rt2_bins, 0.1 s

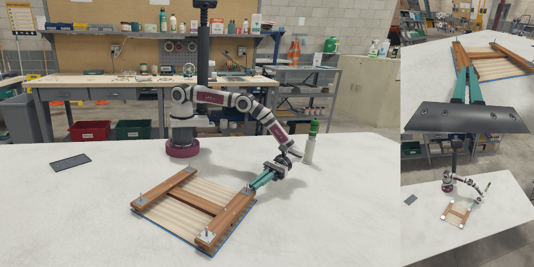R 416 221 812, 49 -84 -23, -86 -51 1, 6. Camera 1093 -66 1278, -92 13 -36, 13 99 2

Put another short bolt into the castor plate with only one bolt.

0 128 128 129 128 128 128 255
